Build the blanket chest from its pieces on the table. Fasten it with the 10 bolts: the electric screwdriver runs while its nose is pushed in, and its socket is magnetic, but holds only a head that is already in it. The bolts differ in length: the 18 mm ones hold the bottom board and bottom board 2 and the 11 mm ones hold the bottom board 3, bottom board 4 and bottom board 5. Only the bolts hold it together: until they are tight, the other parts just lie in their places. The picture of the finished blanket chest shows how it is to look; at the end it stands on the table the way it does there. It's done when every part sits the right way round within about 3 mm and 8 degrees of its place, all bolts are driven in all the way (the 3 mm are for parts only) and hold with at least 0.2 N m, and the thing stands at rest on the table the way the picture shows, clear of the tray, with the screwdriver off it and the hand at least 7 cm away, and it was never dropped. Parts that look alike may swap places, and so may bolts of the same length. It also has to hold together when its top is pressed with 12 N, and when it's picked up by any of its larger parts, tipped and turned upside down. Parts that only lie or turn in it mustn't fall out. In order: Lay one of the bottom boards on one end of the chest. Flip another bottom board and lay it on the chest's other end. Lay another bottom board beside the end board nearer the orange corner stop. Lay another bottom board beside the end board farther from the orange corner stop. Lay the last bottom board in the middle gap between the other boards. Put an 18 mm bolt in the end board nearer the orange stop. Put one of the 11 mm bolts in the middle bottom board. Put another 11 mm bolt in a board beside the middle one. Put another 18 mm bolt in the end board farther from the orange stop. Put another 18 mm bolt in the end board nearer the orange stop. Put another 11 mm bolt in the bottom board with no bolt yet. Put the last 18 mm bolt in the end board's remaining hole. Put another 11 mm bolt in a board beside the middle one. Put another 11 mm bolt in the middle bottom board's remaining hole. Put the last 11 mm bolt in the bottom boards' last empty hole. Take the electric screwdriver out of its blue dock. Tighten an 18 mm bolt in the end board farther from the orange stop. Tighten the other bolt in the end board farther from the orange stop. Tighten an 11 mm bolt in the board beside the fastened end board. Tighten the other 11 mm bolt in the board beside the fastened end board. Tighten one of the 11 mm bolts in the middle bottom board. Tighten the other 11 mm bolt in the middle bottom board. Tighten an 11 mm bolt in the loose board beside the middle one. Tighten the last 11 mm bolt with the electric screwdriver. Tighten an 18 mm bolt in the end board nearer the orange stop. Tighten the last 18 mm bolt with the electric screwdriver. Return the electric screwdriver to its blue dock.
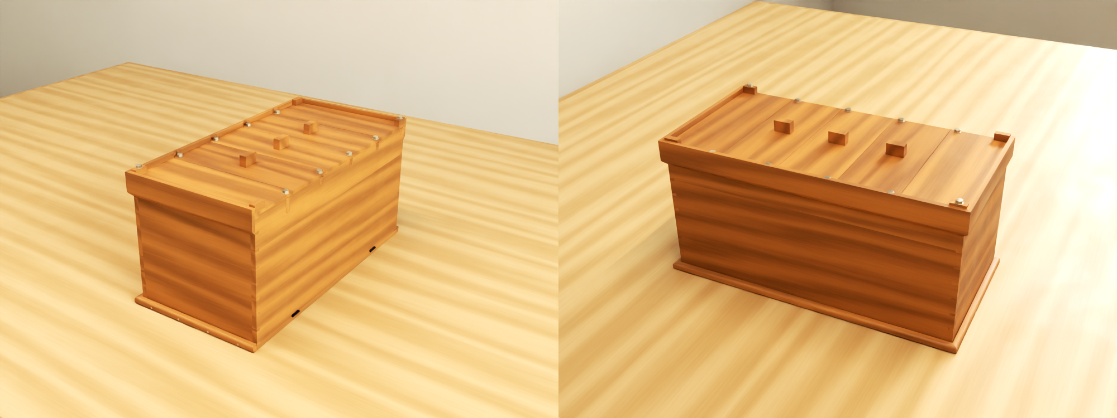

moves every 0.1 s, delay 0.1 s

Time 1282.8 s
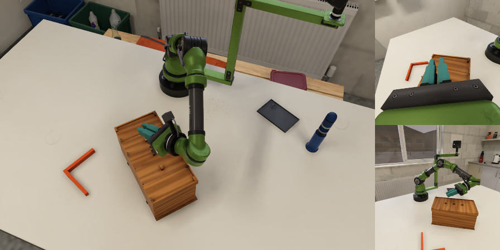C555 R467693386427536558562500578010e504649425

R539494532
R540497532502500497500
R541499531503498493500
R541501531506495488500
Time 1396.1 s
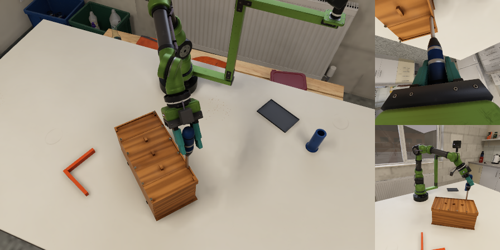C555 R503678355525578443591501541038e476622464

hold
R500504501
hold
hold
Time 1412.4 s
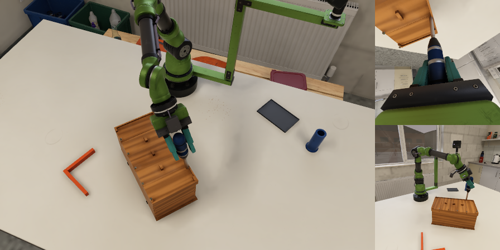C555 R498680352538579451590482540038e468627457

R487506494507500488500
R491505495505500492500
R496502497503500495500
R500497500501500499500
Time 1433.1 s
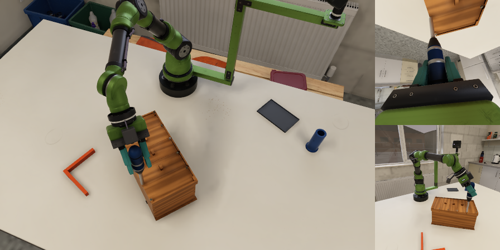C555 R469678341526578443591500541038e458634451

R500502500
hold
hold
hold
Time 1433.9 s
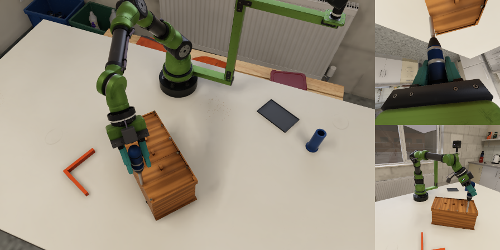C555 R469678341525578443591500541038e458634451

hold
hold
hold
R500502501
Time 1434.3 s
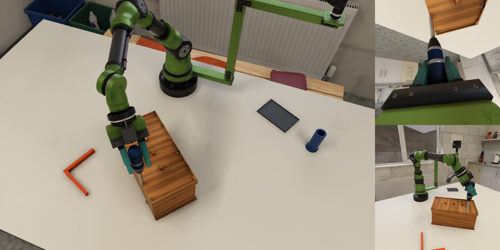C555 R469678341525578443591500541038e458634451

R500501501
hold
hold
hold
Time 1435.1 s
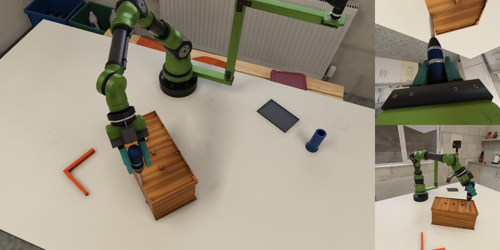C555 R469678341525579443591500541038e458634451

R500502499
hold
R500502500
R501502501
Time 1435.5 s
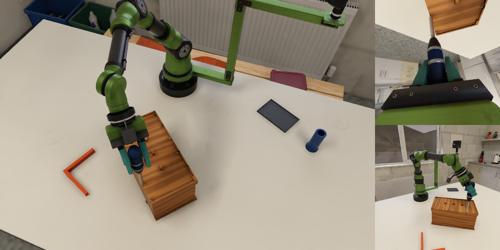C555 R469678341525579444591500541038e458634451

hold
hold
R502502501
R501502500
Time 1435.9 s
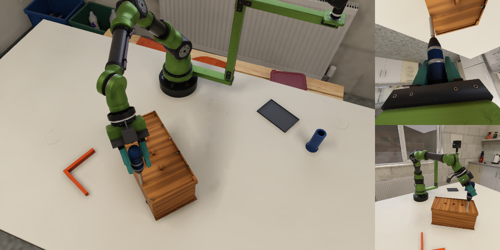C555 R469678341525579444591500541038e458634451

hold
R500503500
hold
hold
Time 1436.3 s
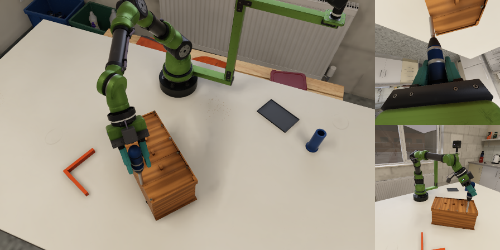C555 R469678341525579444591500541038e458634451

hold
R502502501
R502503501
hold
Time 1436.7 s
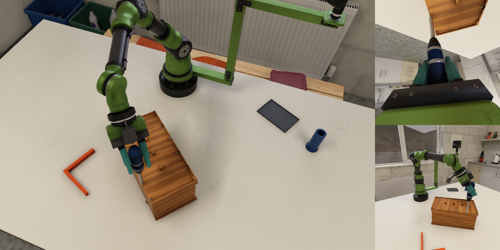C555 R469678341525579443591501541038e458634451

R501504500
R501505500
R501506500
R501506500
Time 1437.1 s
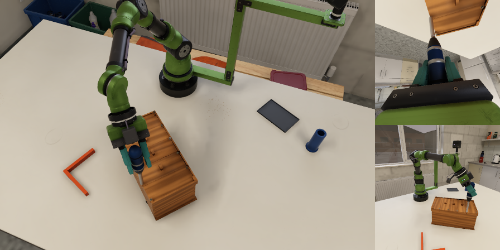C555 R469678341525579443591501541038e459634451

R501506500
hold
hold
R501506500
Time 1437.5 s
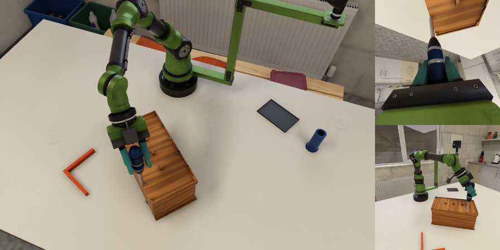C555 R469679341525579443591501541038e458634451

hold
R501507500
hold
hold
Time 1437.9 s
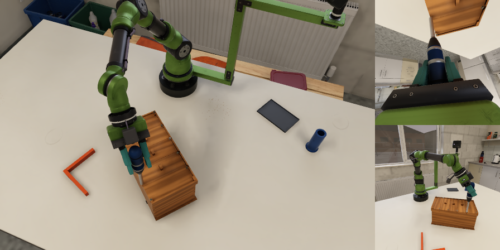C555 R469679341525579443591501541038e458634451

hold
hold
hold
hold
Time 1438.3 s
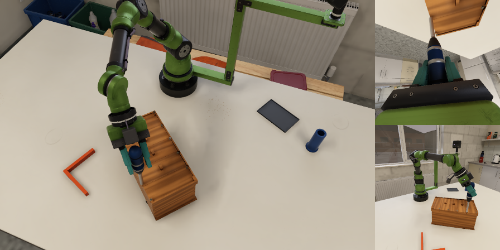C555 R469679341525579443591501541038e458634451

hold
hold
R501508500
hold
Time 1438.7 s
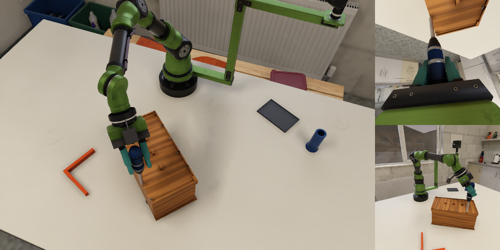C555 R469679341525579443591501541038e458634451

hold
hold
hold
hold
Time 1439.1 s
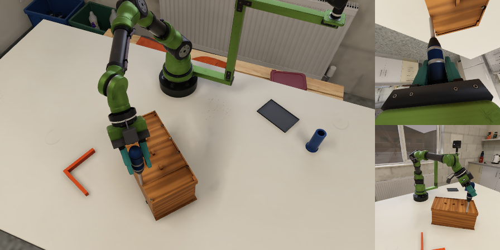C555 R469679341525579443591501541038e459633451

R501509500
hold
R500499500500500500500
hold
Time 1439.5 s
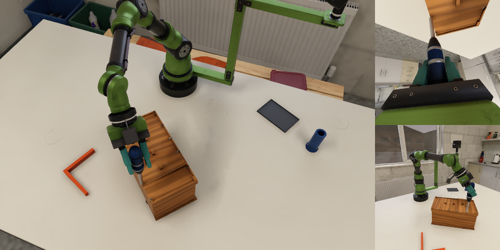C555 R469679341524579443591501541038e459633451

hold
hold
R500502500
hold
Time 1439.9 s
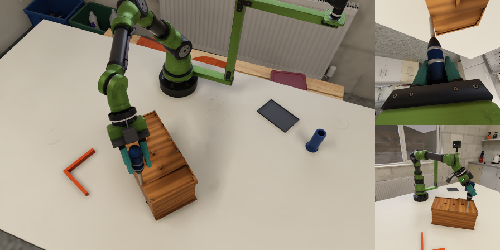C555 R469678341524578443591502541038e459633451

hold
hold
hold
hold
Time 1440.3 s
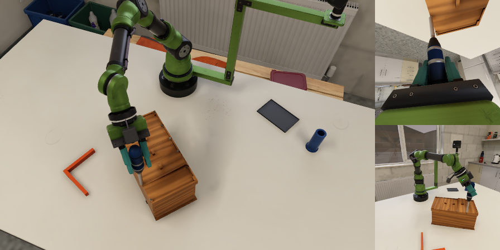C555 R469678341524578443591502541038e459633451

hold
hold
hold
R500501500
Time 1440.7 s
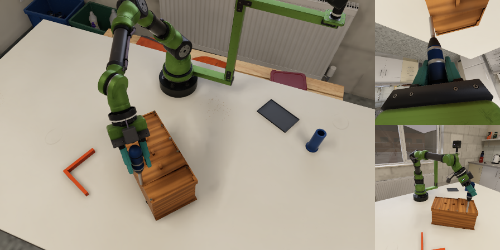C555 R469678341524578443591502541038e459633451

hold
R499500500
hold
hold
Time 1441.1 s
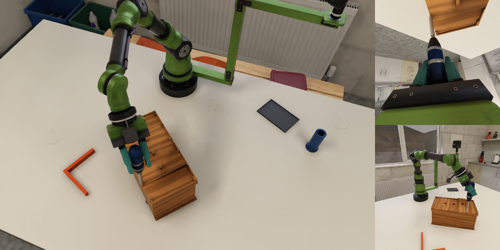C555 R469678341524578443591501541038e459633451

hold
hold
hold
hold
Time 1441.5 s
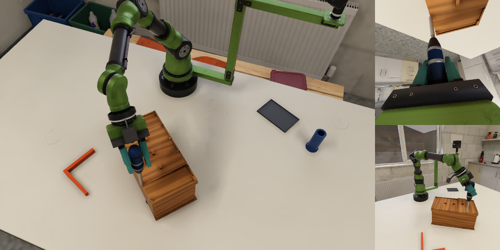C555 R469678341525578443591501541038e459633451

R500501500501500500500
R501501499502500499500
R501502500502500498500
hold
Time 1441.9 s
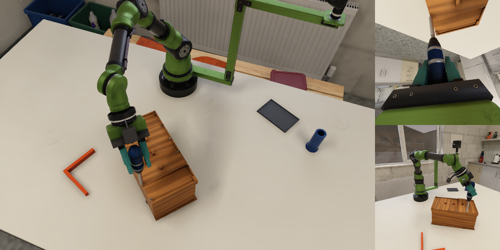C555 R469678341525579444591501541038e459634451

hold
R501502500
hold
R499501501
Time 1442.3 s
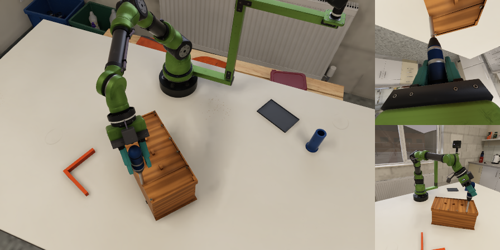C555 R470678341526579444591499541038e458634450

hold
R500502500
hold
R500502500
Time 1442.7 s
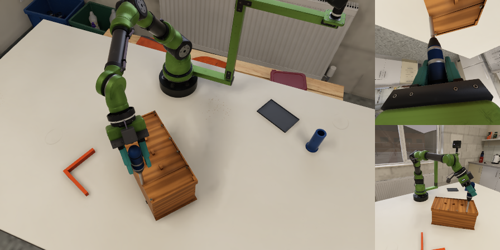C555 R469678341526579444591499541038e458634451

hold
hold
hold
R499502501
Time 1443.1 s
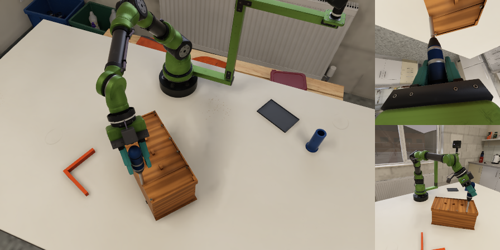C555 R469678341526579444591499541038e458634451

hold
R499503501
R499505501
R499505501
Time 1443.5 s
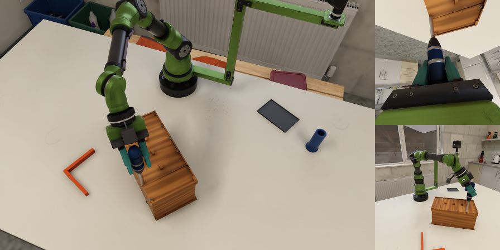C555 R469678341526579444591499541038e458634451

R499505500
R499505500
hold
R500505500
